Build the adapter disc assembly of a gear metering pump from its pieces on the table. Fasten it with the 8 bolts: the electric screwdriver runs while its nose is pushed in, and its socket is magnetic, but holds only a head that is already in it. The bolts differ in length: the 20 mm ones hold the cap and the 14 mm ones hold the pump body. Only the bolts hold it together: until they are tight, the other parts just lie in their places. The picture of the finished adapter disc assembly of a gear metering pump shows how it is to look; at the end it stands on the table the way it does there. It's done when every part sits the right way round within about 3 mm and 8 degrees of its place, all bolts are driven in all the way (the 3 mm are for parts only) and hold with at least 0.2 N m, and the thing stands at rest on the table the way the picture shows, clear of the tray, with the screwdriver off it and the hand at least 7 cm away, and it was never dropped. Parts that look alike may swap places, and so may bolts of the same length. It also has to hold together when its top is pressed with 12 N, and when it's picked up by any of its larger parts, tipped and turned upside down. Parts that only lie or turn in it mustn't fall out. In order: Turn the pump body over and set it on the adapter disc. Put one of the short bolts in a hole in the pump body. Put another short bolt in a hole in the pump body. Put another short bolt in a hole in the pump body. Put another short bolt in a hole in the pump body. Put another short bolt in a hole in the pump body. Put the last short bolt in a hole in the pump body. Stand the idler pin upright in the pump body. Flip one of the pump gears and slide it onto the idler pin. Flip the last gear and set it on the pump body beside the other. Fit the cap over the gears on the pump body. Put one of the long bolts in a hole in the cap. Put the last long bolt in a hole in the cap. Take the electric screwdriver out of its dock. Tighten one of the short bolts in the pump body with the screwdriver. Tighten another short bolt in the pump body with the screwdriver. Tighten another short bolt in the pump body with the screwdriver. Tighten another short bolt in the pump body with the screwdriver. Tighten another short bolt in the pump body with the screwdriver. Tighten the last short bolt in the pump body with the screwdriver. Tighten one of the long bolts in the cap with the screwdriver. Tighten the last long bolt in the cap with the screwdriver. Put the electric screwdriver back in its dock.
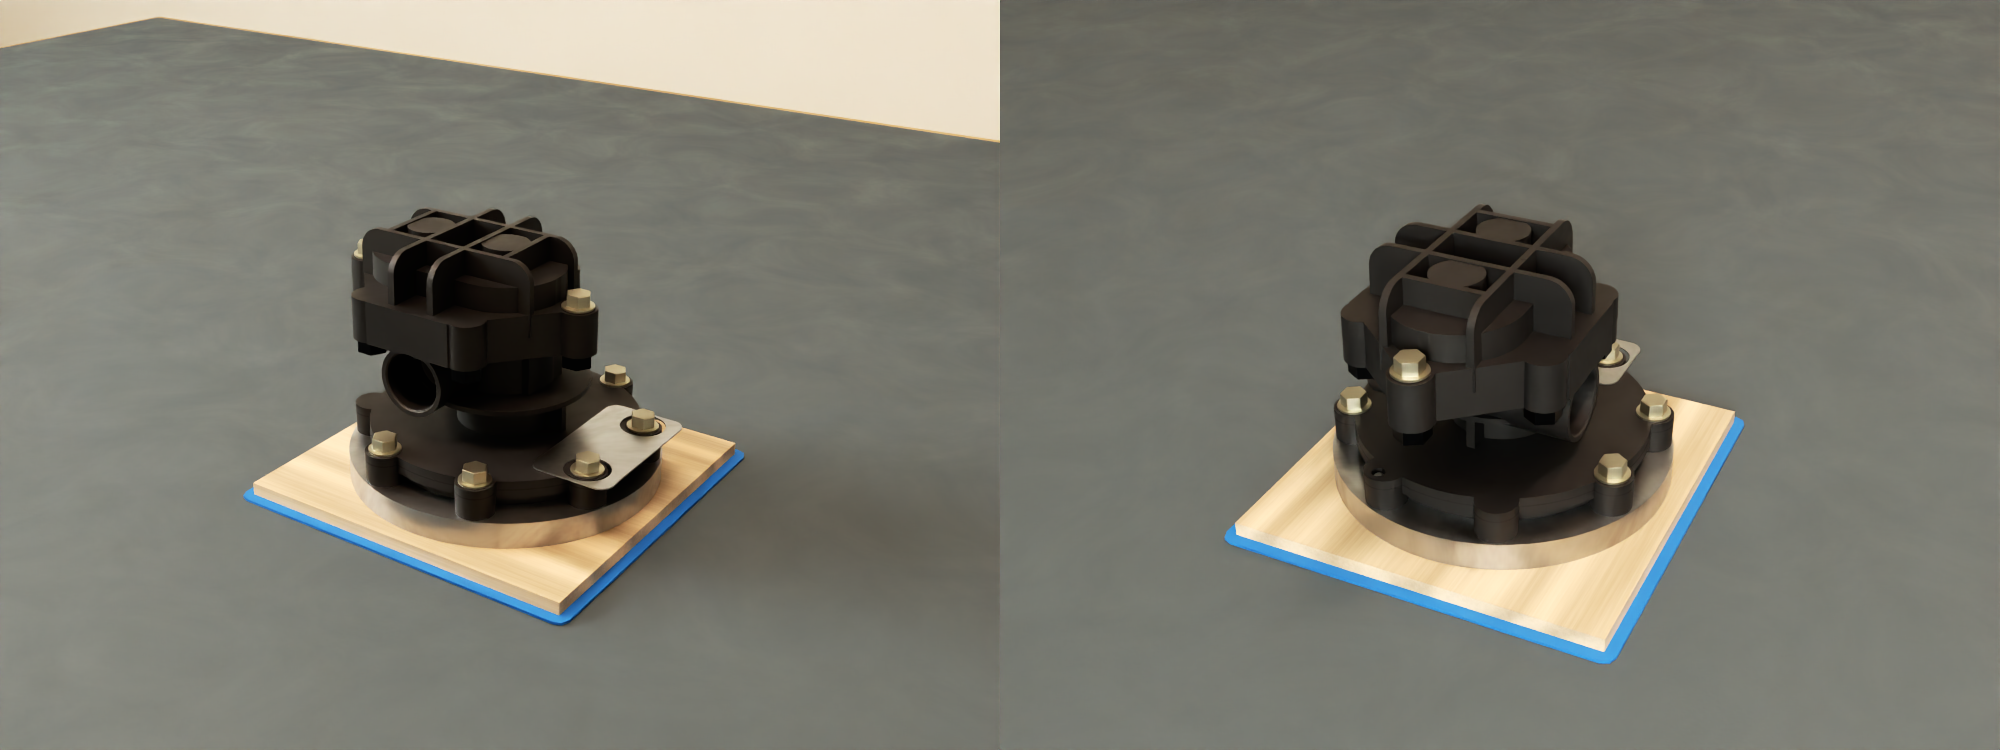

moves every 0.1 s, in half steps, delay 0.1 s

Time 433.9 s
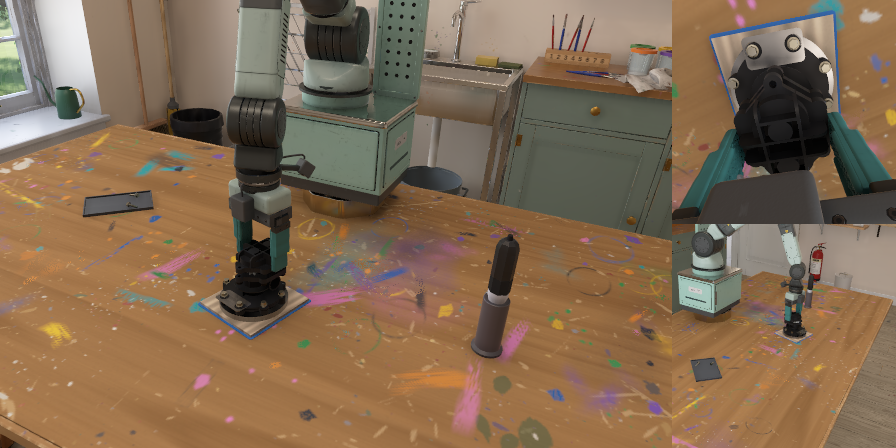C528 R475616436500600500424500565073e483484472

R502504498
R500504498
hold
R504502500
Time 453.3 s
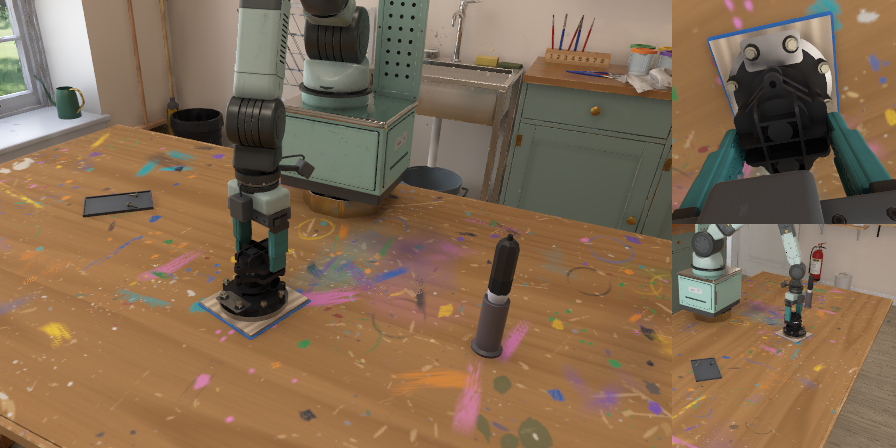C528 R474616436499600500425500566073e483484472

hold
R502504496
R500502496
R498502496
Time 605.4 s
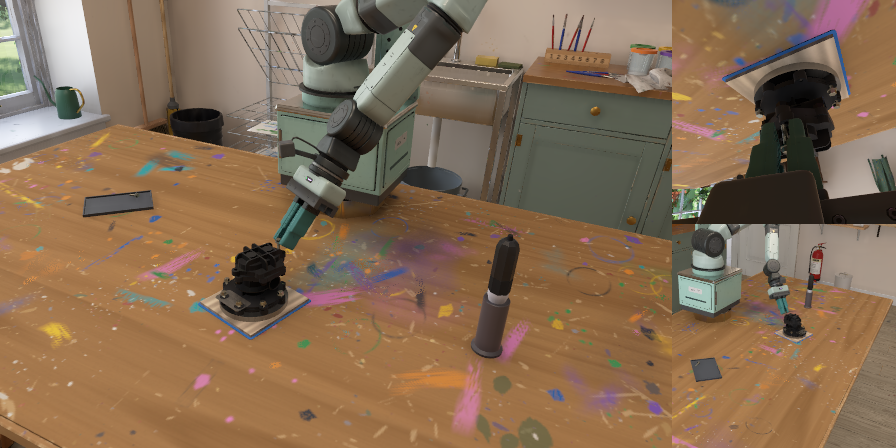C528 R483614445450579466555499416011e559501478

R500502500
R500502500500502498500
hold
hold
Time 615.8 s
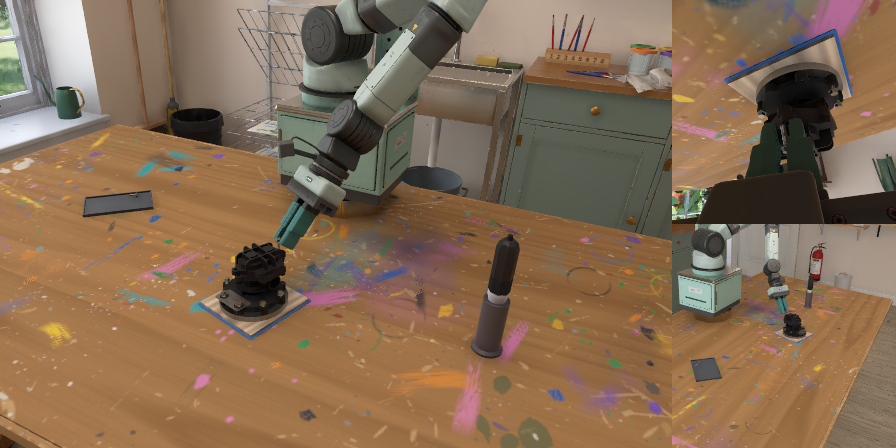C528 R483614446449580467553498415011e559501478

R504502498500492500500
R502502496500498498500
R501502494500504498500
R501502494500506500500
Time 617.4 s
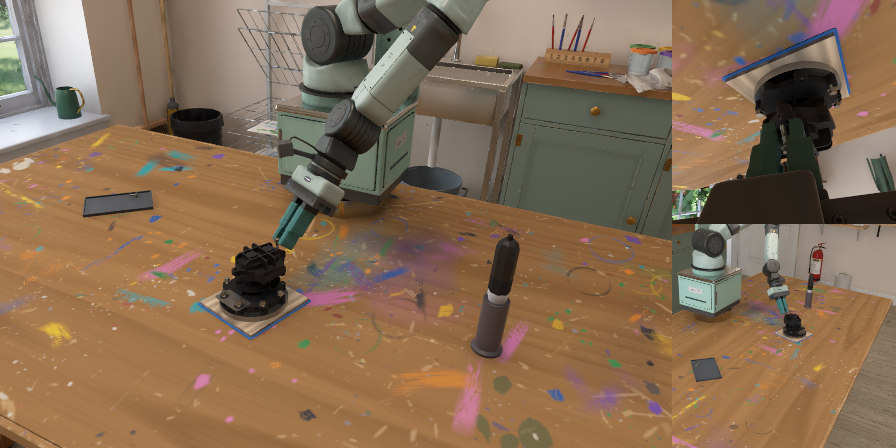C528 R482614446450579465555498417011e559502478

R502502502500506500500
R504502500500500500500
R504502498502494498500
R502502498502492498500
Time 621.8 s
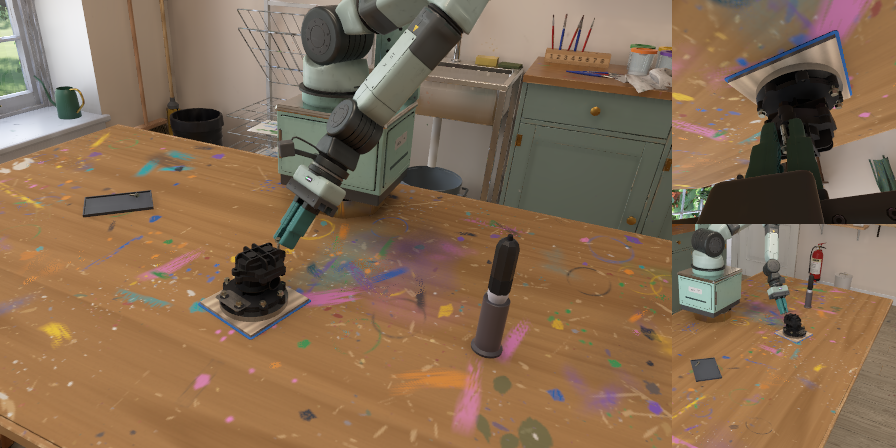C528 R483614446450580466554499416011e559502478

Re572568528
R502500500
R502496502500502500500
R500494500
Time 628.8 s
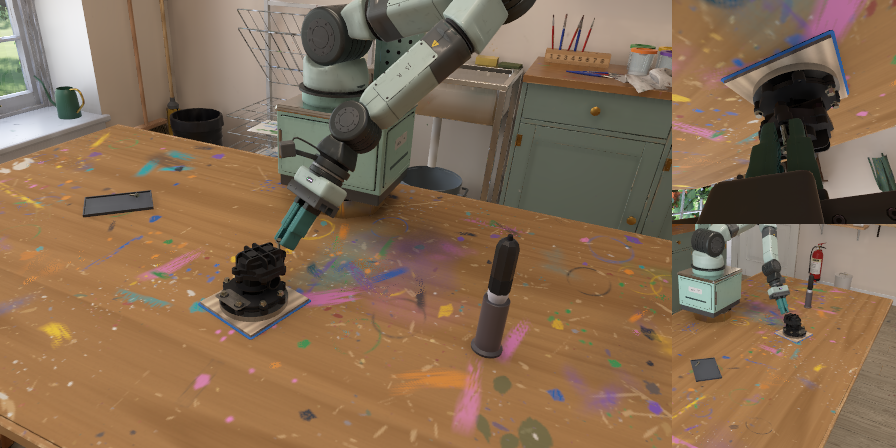C528 R483614445449579465554498416011e569511483

hold
hold
hold
hold
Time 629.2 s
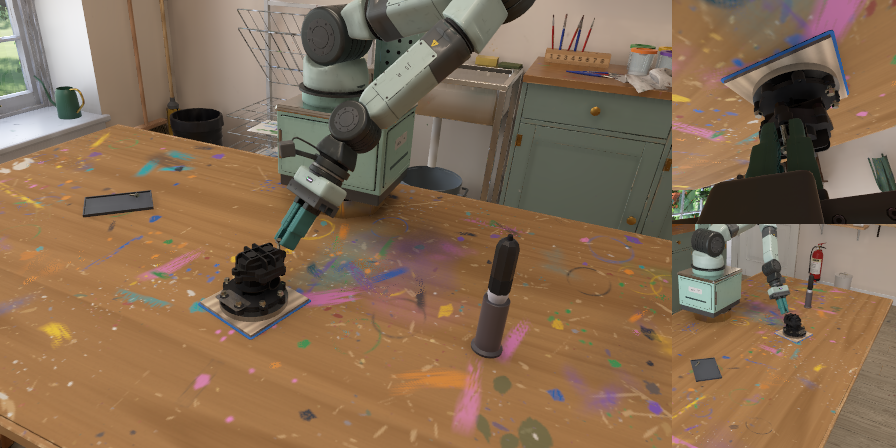C528 R483614445450579466554498416011e569511482

R502498500502500498500
R502494500
R502492500
hold
hold
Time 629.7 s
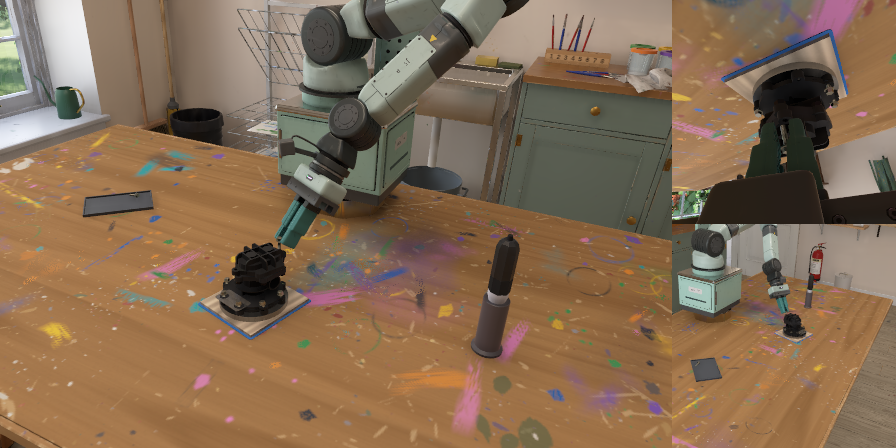C528 R483613445451580466554498416011e567508482

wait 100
R500498500
R500496500
R500488502
R502478504
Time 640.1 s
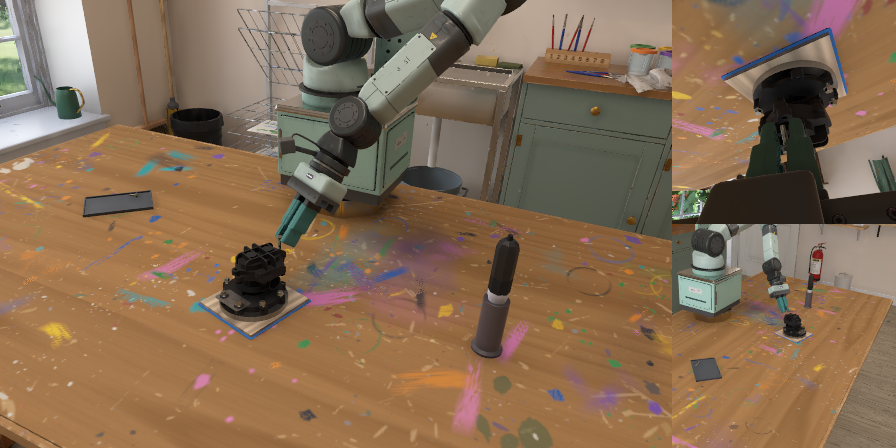C528 R483612445450580466554498416011e567508483

R503474506498502500500
R499472508496508498500
R491472511495514494500
R483478512493518493500
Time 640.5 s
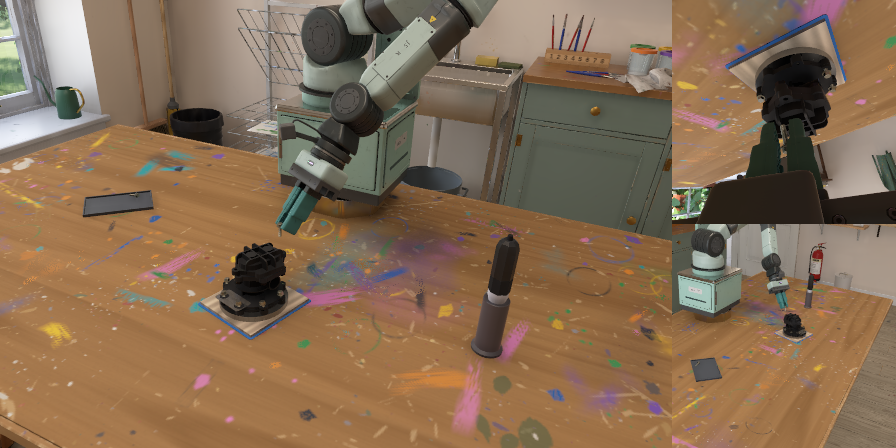C528 R483606447450580466551496414011e566502485

R473488511489524493500
R465494510487530491500
R461498510487532489500
R461500510487532489500
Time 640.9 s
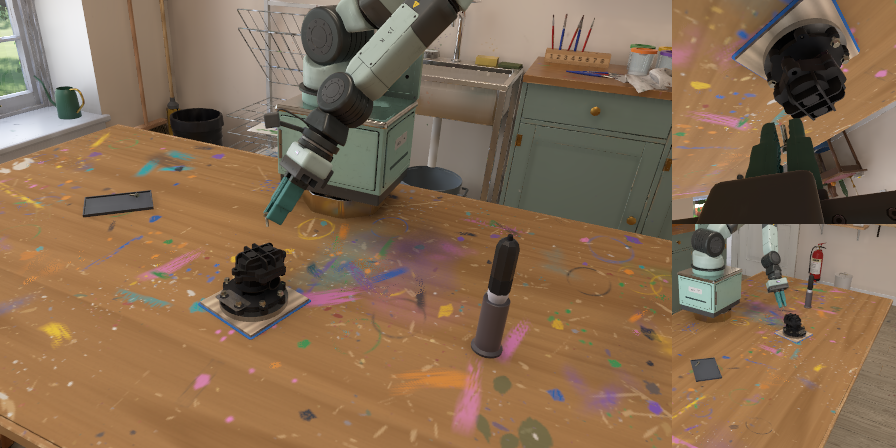C528 R477604449449581470533485407011e560496483

R459498513487532491500
R461496514487534491500
R461498514487534491500
R461500512485532492500
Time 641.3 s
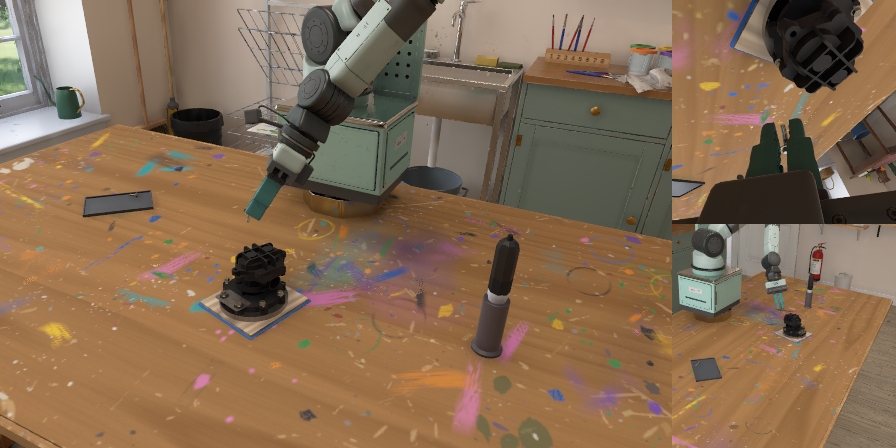C528 R468603452448582475507474404011e551493478

R461500512485532494500
R459498515487532493500
R460498517487532493500
R460498517485532494500
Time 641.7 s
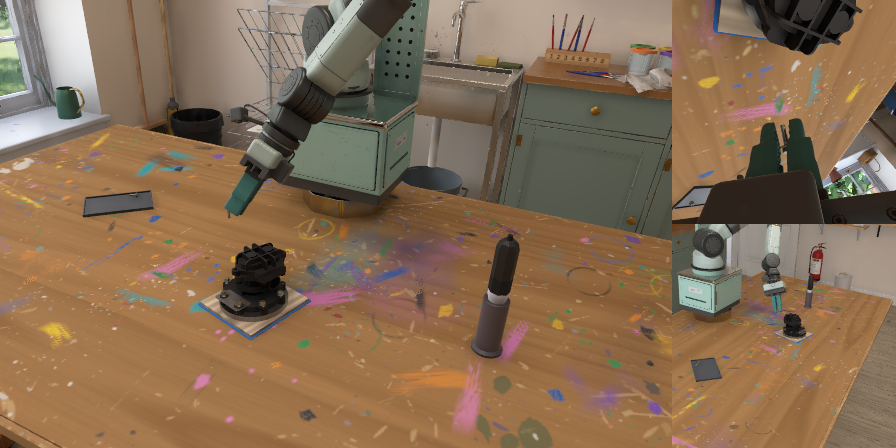C528 R459603455447582479482464408011e541491473

R462498516485532494500
R462498518485534496500
R462498518485534496500
R462500518485532496500
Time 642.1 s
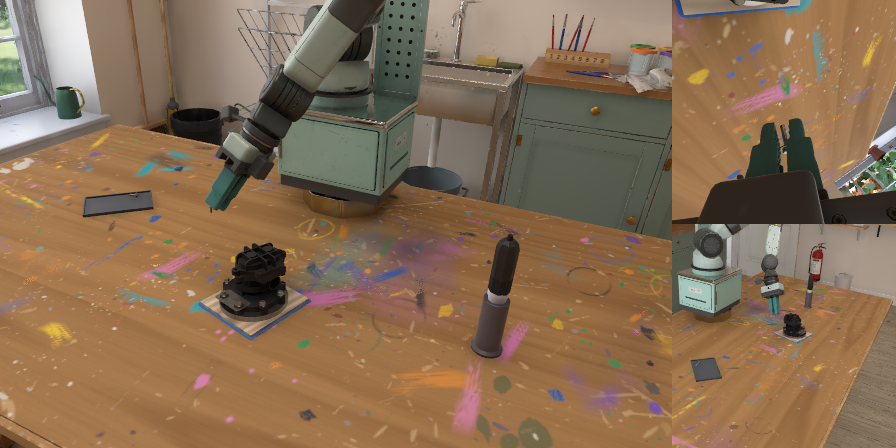C528 R451603459445582483458456421011e532489471

R462500518485532496500
R460498520485534496500
R462498520485534496500
R464502522486532498500
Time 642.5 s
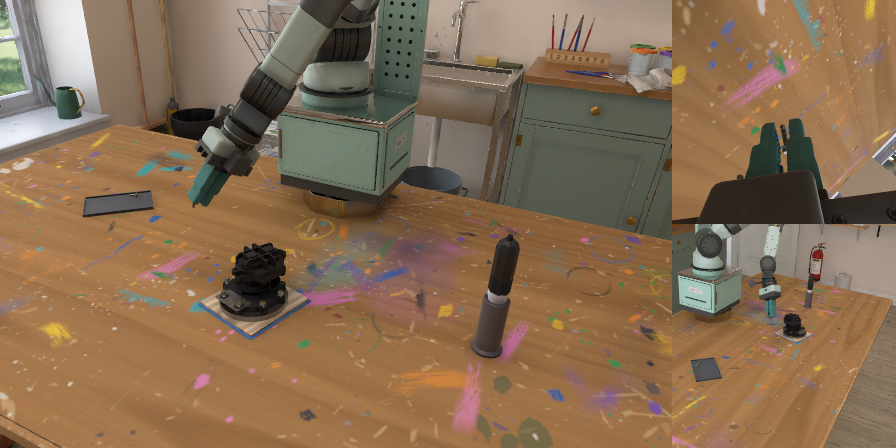C528 R442603463445582488438450439011e522487469

R464506524486532498500
R467508526484532498500
R467512530484532500500
R467516534486532500500
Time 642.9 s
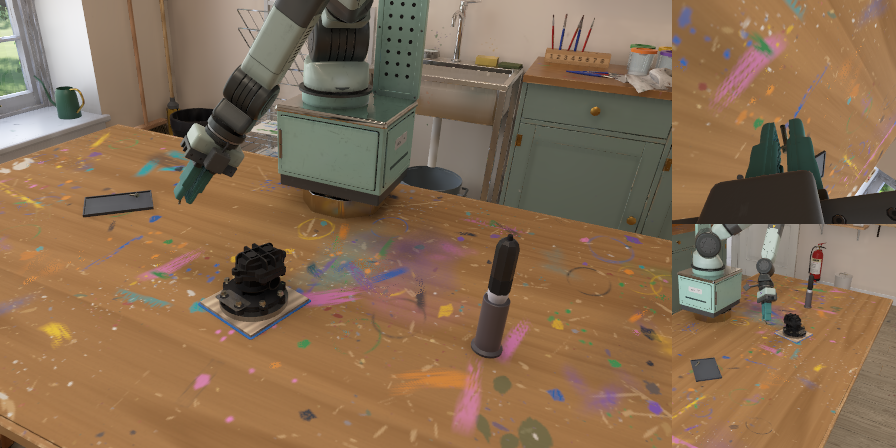C528 R434604468444582492425445463011e512487467

R470518536486534500500
R474520535484534500500
R474518535484532500500
R473514533484532500500
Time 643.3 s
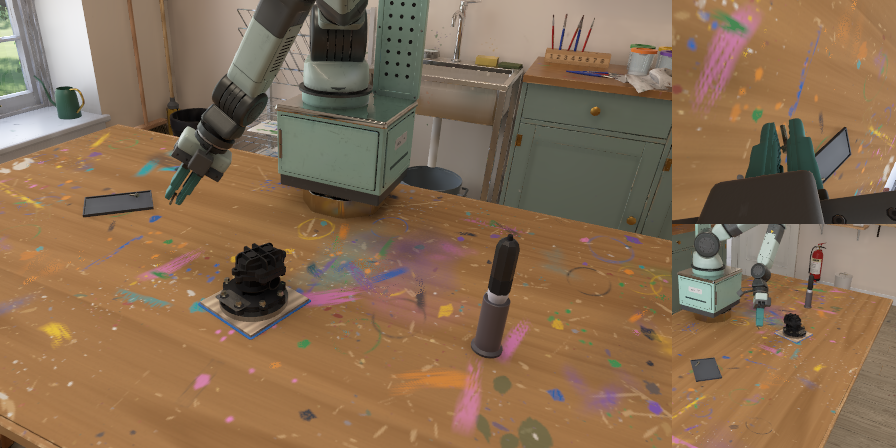C528 R428608476442582497419442489011e503490464

R471514533484532500500
R471514533484532502500
R471512533484532502500
R471512533484532502500
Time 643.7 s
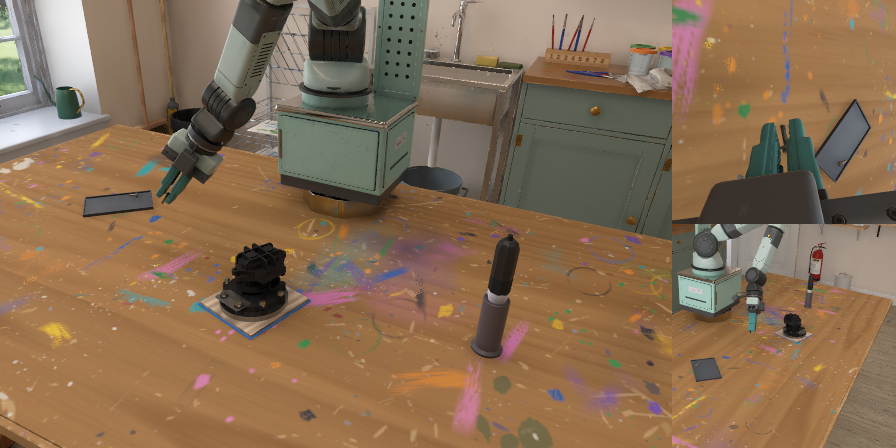C528 R422611482442581500419442514011e493492464

R469512534484532502500
R471512531484532504500
R471512533484532504500
R473510533484532504500
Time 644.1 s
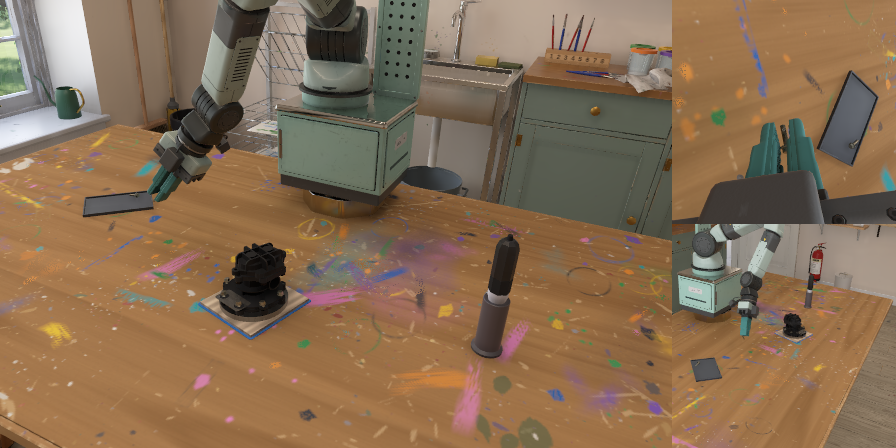C528 R415614491441580506429445543011e483494465

R473510533482532504500
R471510533483532506500
R473510533485532506500
R474510535483532506500
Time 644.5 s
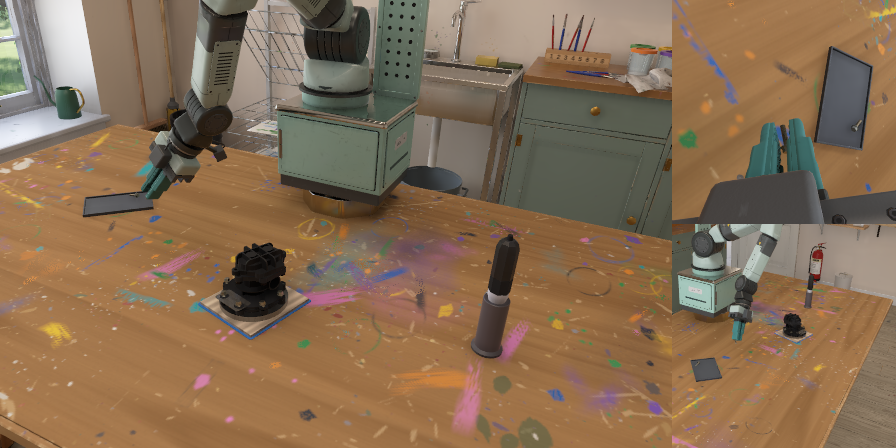C528 R409616498440579510444449566011e473496467

R474510537483530506500
R474512537483532506500
R474512537483532506500
R476510535483530506500
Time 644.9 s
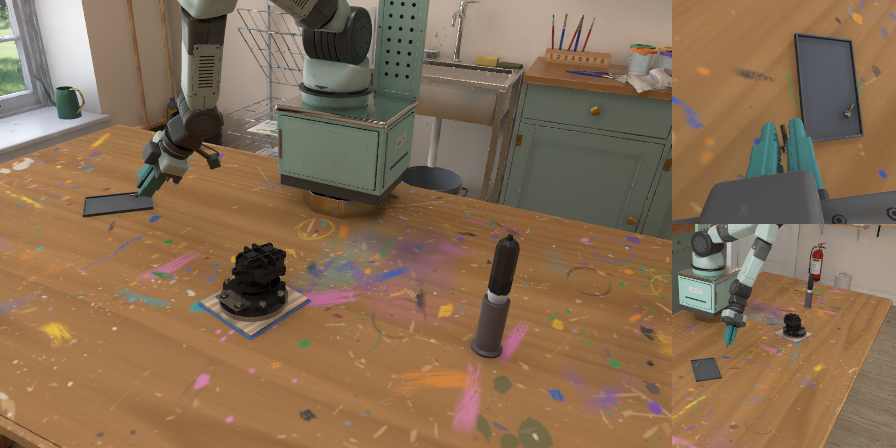C528 R403619506439578514465457583011e462498471

R476510537483532508500
R476510537483532508500
R476510537483530508500
R476510539483530510500
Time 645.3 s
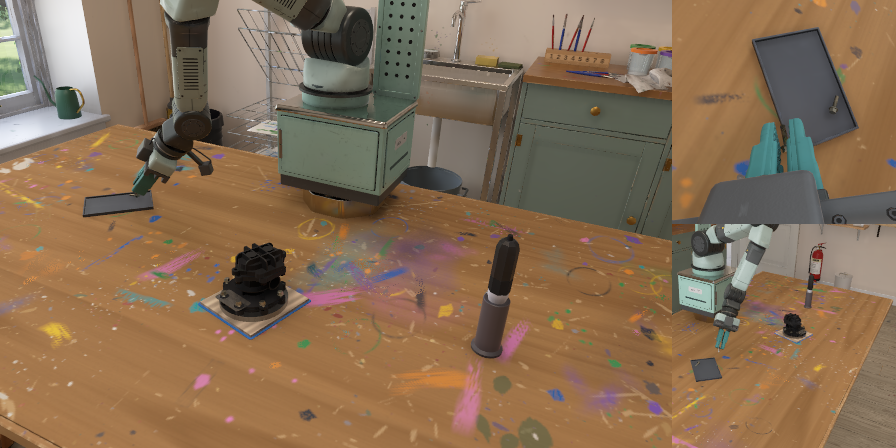C528 R397621514439577519488468594011e453500477

R478510541483530510500
R476510541483530510500
R476508539483530510500
R478508541481532510500
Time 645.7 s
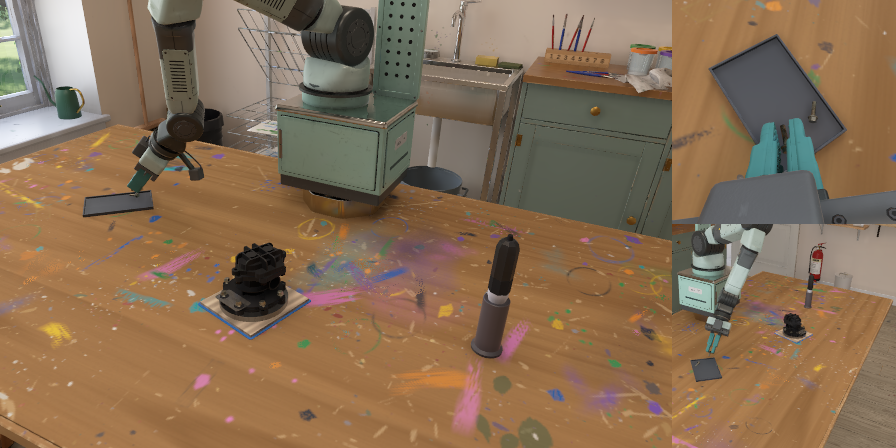C528 R392623523438575523513481597011e444502483

R480510538483530510500
R480514534485526510500
R483518528487520509500
R488520521489516507500
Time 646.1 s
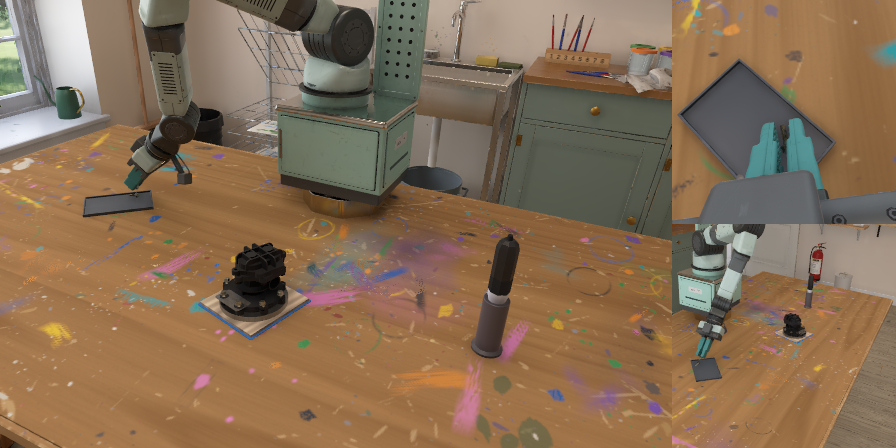C528 R388626531438574527534494594011e437505491

R493522513494510503500
R497522506496506502500
R498518502
R502516502
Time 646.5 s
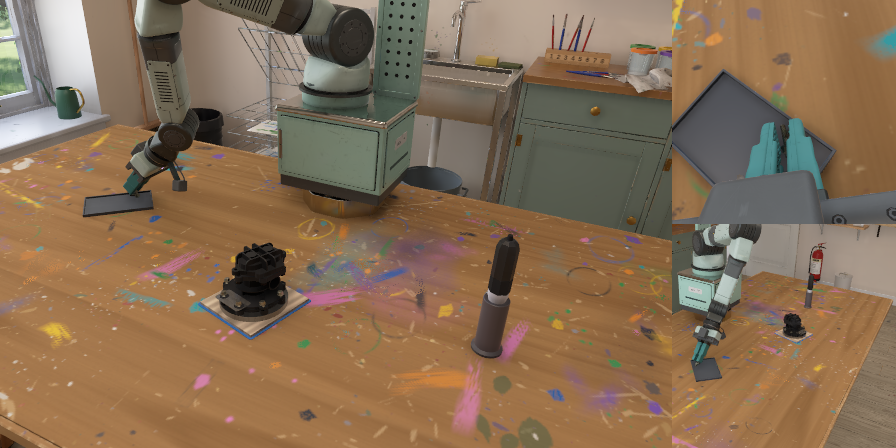C528 R386630533437573528541500591011e432509494

R504518500
R504518500
hold
hold
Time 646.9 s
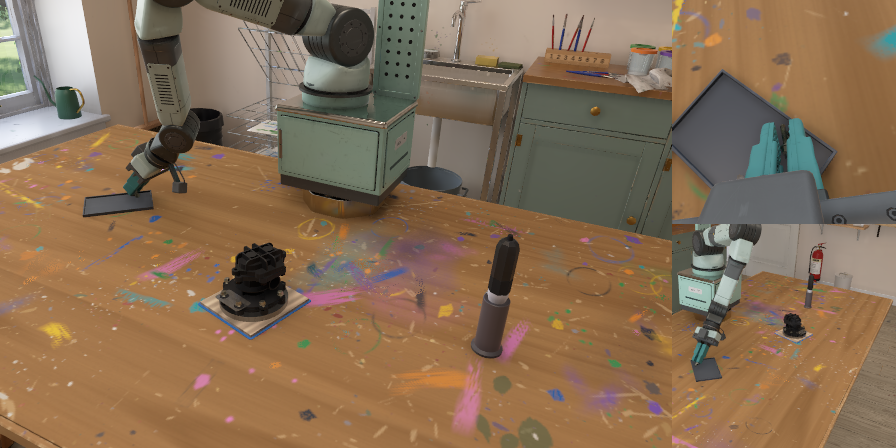C528 R386631533437572528541501591011e432510494

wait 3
R504514500502500496514
R504514500502500496506
R502510500500500498500
hold
